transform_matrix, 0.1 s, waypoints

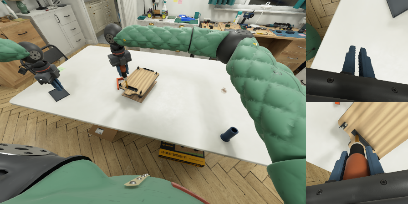R 644 334 208, 3 0 -100, 73 -68 2, 34. L 473 672 162, 0 1 -100, 94 33 0, 9. Camera 135 27 604, 63 15 -76, 24 -97 0
right matrix: 0.682 0.730 0.029 0.644 0.731 -0.683 -0.003 0.334 0.018 0.024 -1.000 0.208; gripper: 0.034
left matrix: -0.332 0.943 0.002 0.473 0.943 0.332 0.007 0.672 0.006 0.004 -1.000 0.162; gripper: 0.009

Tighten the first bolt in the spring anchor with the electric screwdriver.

right matrix: 0.679 0.734 0.030 0.644 0.734 -0.679 0.000 0.334 0.020 0.022 -1.000 0.214; gripper: 0.000
left matrix: -0.332 0.943 0.001 0.473 0.943 0.332 0.002 0.672 0.002 0.001 -1.000 0.162
